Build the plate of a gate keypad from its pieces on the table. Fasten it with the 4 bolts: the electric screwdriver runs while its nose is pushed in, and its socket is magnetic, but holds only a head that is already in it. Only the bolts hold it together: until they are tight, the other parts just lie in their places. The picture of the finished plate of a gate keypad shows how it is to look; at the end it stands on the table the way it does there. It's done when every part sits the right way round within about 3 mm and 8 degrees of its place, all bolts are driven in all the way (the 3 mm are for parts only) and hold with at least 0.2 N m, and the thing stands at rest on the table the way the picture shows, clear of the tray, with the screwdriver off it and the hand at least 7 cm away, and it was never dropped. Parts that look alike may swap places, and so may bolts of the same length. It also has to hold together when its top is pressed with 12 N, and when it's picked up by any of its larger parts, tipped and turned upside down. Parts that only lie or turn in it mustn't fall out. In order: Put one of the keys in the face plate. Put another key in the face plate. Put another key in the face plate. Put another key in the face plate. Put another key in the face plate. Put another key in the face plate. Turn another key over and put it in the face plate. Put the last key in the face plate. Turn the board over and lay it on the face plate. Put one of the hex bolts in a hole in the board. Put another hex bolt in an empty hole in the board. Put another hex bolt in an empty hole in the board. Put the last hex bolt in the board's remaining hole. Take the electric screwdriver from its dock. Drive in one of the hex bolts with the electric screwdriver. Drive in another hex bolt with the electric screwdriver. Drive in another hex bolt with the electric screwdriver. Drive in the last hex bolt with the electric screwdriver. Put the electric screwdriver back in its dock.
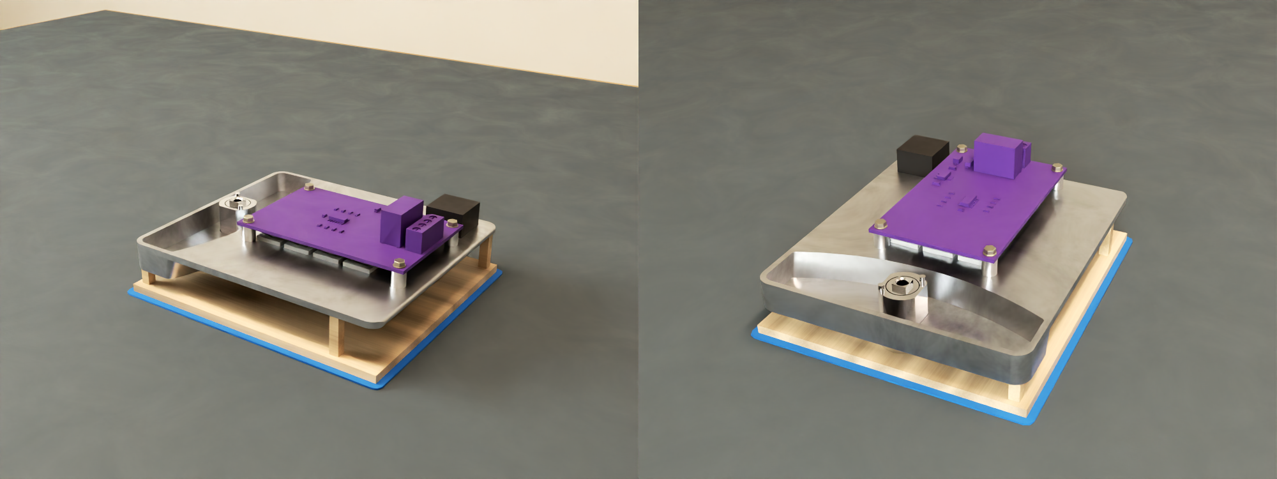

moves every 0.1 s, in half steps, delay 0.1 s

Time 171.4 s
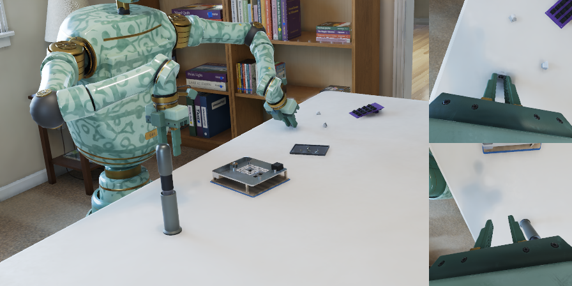C519 R462638628496600499580503441033e393596604 L553672773539583541575497434017e528597813

L473468419486500514500
L467476408483500519500
L466484406481502520500
L465486403479502519500
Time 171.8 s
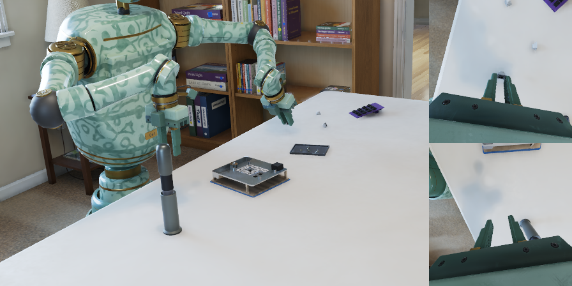C519 R462638628496600499580503441033e393596604 L547665756530590531574498433017e532596803

L462488404478502521500
L462488404477504523500
L461488406477504523500
L461488406476502522500
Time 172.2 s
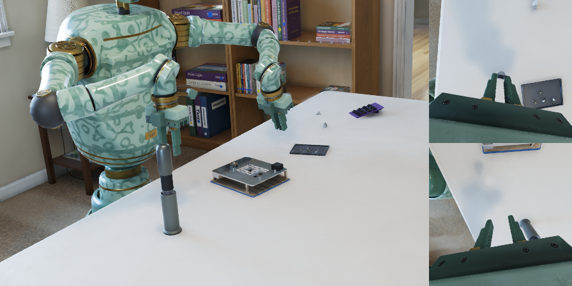C519 R462638628496600499580503441033e393596604 L539663736515598516573500432017e535597793

L463490402476502522500
L464492405476502522500
L464492405476502522500
L464490405474502522500
